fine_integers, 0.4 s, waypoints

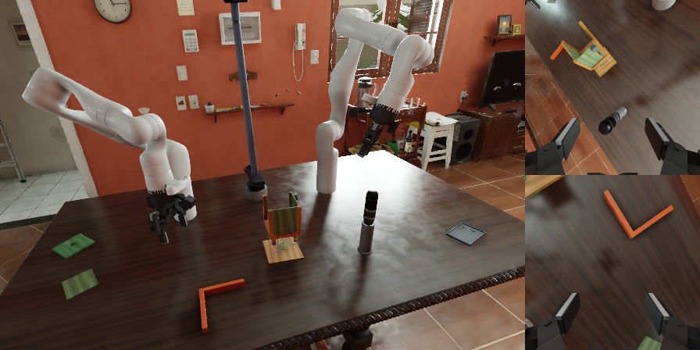R 399 -346 165, 11 6 -99, 81 -58 5, 85. L 424 257 331, 0 -43 -90, -71 64 -30, 85. Camera 1140 -254 665, -87 22 -43, 27 96 -5
39861,-34639,16454,-27774,-14418,-1979,8540,42411,25722,33130,11202,-26871,6036,8540

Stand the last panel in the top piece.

36688,-50041,12060,-29121,-10853,-2801,8540,42406,25724,33142,11207,-26878,6016,8540
